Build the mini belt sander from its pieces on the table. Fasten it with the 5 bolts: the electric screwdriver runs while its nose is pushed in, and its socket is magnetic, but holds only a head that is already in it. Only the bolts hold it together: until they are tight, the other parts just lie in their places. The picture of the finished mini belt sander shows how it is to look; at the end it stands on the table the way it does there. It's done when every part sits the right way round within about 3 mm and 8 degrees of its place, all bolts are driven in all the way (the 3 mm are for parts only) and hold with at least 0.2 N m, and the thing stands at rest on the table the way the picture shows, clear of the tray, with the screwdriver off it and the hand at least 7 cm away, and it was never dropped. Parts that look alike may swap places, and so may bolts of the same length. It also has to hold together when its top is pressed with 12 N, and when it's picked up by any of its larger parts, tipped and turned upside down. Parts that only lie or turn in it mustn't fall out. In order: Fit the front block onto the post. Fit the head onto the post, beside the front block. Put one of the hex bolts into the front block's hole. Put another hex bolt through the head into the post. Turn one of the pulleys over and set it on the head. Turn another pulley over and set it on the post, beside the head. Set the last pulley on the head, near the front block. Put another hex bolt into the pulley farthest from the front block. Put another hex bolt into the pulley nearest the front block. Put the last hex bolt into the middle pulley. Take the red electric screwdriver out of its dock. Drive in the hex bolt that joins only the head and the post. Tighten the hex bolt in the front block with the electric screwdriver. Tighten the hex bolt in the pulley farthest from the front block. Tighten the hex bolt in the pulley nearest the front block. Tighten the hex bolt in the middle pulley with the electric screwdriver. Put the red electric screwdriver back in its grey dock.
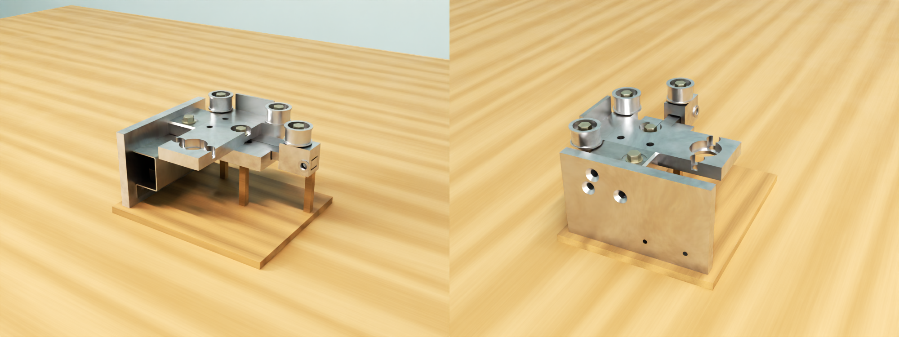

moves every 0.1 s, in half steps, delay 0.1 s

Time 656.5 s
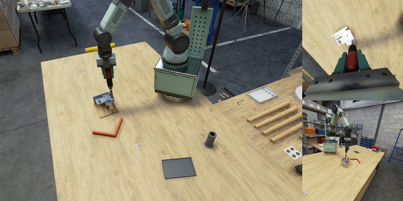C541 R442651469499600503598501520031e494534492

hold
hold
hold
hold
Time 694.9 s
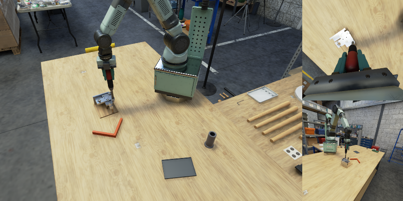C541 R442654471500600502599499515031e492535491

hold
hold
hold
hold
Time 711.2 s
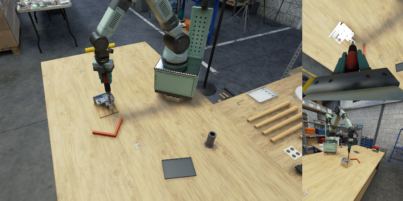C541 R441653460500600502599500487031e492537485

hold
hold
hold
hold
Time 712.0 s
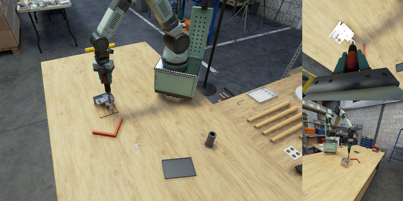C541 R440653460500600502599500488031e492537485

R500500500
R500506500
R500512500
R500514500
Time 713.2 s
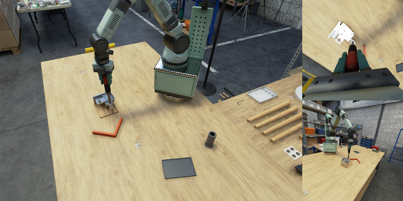C541 R440654460501600502599500487031e491538484

hold
R502510502
hold
hold
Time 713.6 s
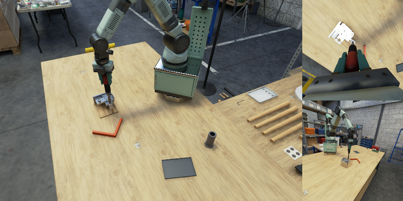C541 R440654460500600502599500487031e491538484

R500512500
hold
hold
hold
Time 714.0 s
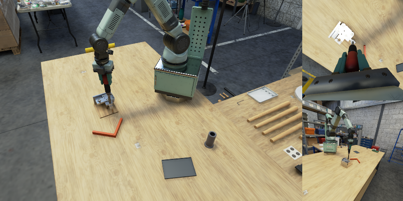C541 R440654459501600502599500487031e491538484

hold
hold
hold
hold
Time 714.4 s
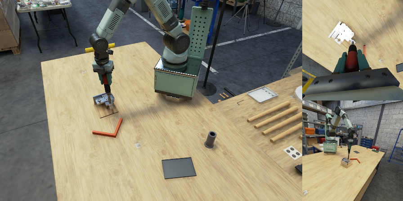C541 R440654459501600502599500487031e491538484

hold
hold
hold
hold
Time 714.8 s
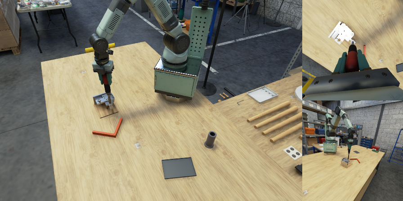C541 R440654459501600502599500487031e491538484

hold
hold
hold
hold
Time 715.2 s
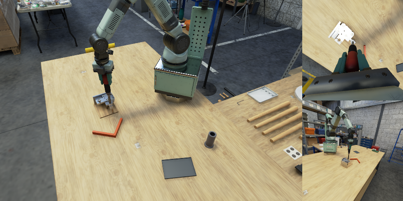C541 R440654459501600502599500487031e491538484

hold
hold
hold
hold
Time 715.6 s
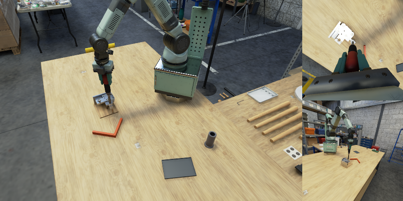C541 R440654459501600502599500487031e491538484

hold
hold
hold
hold
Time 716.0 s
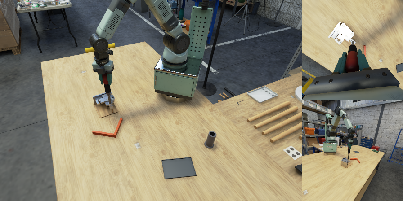C541 R440654459501600502599500487031e491538484

hold
hold
hold
hold
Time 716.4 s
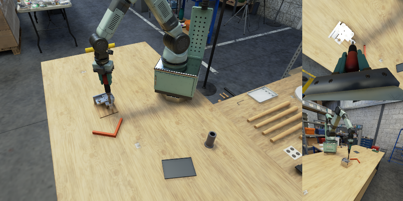C541 R440654459501600502599500487031e491538484

hold
hold
hold
hold
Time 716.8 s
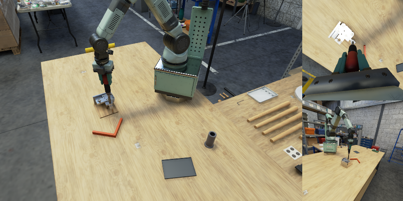C541 R440654459501600502599500487031e491538484

hold
hold
hold
hold
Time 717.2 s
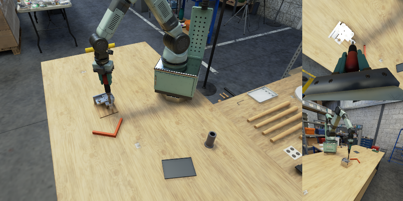C541 R440654459501600502599500487031e491538484

hold
hold
hold
hold
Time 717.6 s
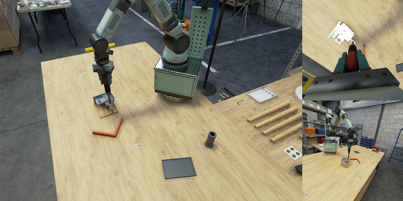C541 R440654459501600502599500487031e491538484

hold
hold
hold
hold
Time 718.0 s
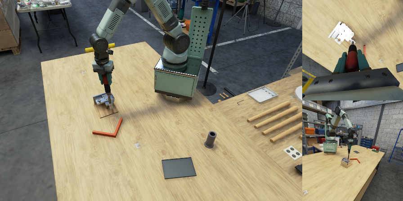C541 R440654459501600502599500487031e491538484

hold
hold
hold
hold
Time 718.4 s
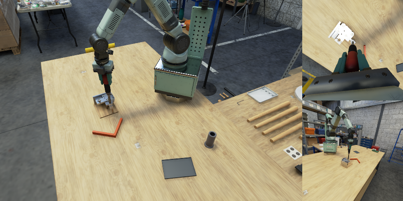C541 R440654459501600502599500487031e491538484

hold
hold
hold
hold
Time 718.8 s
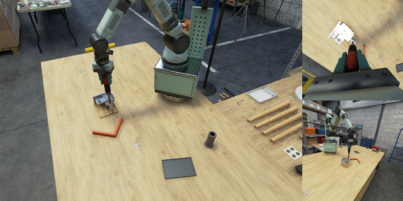C541 R440654459501600502599500487031e491538484

hold
hold
hold
hold
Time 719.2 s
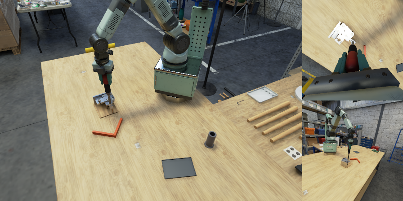C541 R440654459501600502599500487031e491538484

hold
hold
hold
hold
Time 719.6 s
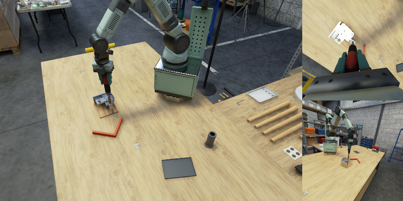C541 R440654459501600502599500487031e491538484

hold
hold
hold
hold
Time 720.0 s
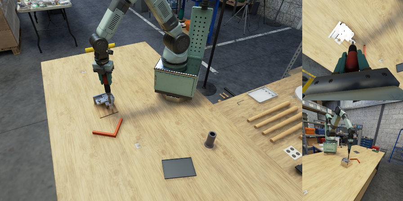C541 R440654459501600502599500487031e491538484

hold
hold
hold
hold
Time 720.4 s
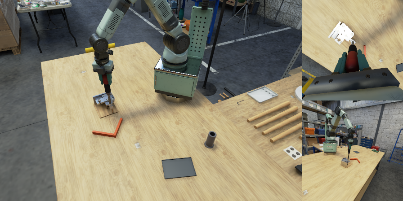C541 R440654459501600502599500487031e491538484

hold
hold
hold
hold
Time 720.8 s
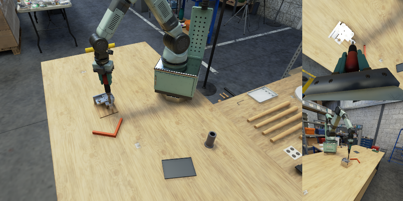C541 R440654459501600502599500487031e491538484

hold
hold
hold
hold
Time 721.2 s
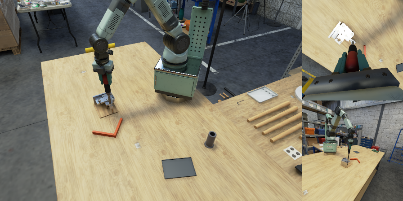C541 R440654459501600502599500487031e491538484

hold
hold
hold
hold
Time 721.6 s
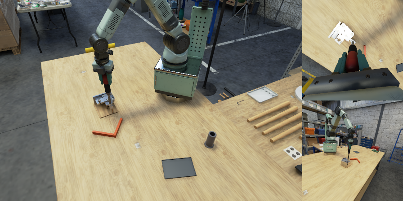C541 R440654459501600502599500487031e491538484

hold
hold
hold
hold
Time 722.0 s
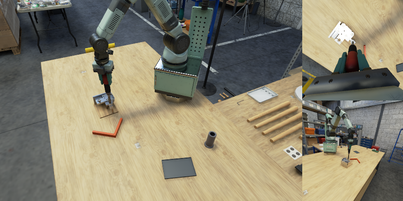C541 R440654459501600502599500487031e491538484

hold
hold
hold
hold
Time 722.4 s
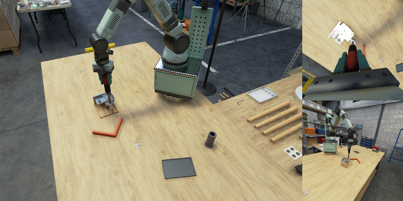C541 R440654459501600502599500487031e491538484

hold
hold
hold
hold
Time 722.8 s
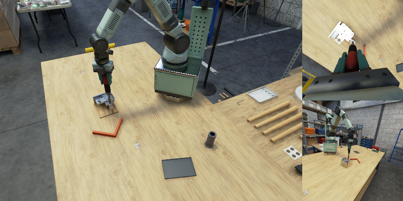C541 R440654459501600502599500487031e491538484

hold
hold
hold
hold
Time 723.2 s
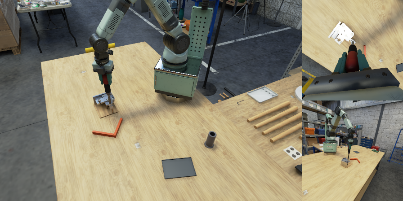C541 R440654459501600502599500487031e491538484

hold
hold
hold
hold
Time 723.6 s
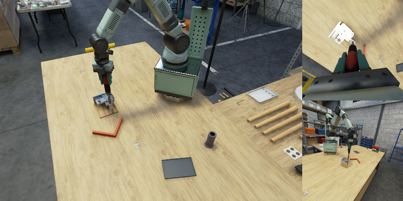C541 R440654459501600502599500487031e491538484

hold
hold
hold
hold
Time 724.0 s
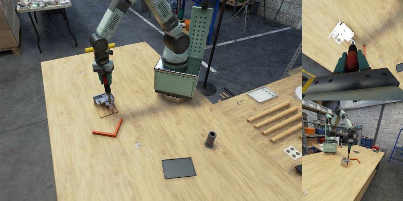C541 R440654459501600502599500487031e491538484

hold
hold
hold
hold
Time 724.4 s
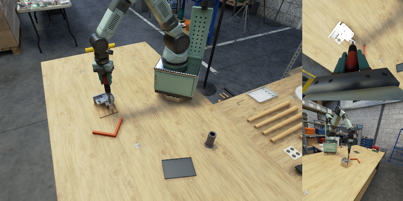C541 R440654459501600502599500487031e491538484

hold
hold
hold
hold
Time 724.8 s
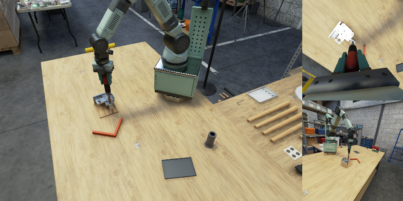C541 R440654459501600502599500487031e491538484

hold
hold
hold
hold
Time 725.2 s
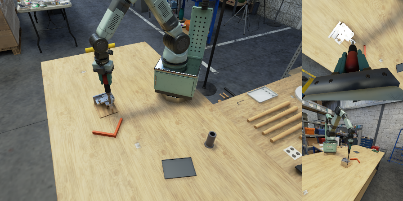C541 R440654459501600502599500487031e491538484

hold
hold
hold
hold
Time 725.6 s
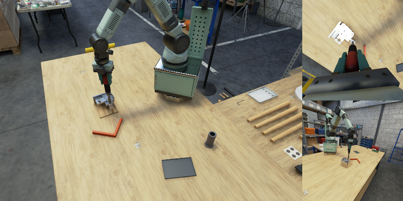C541 R440654459501600502599500487031e491538484

hold
hold
R502508502
R502502502
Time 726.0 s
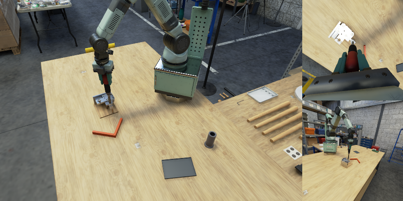C541 R440654460500600502599500487031e491538484

R502496502
hold
hold
hold
